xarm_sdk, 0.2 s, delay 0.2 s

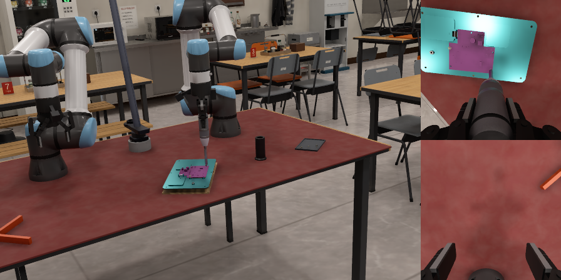R 378 -437 986, 0 -1 -100, 0 -100 1, 81. L 456 87 966, 1 0 -100, -87 50 -1, 36. Camera 1955 -728 1427, -83 47 -30, 50 86 -6
right.set_servo_cartesian([377.7, -436.7, 985.6, 179.6, 0.2, 0.1])
right.set_gripper_position(804)
left.set_servo_cartesian([455.6, 87.4, 965.6, -179.7, 0.2, -119.9])
left.set_gripper_position(362)

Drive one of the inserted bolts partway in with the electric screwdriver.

right.set_servo_cartesian([377.7, -436.9, 985.6, 179.6, 0.2, 0.1])
left.set_servo_cartesian([457.2, 89.3, 966.9, -179.7, 0.3, -120.0])
left.set_gripper_position(262)
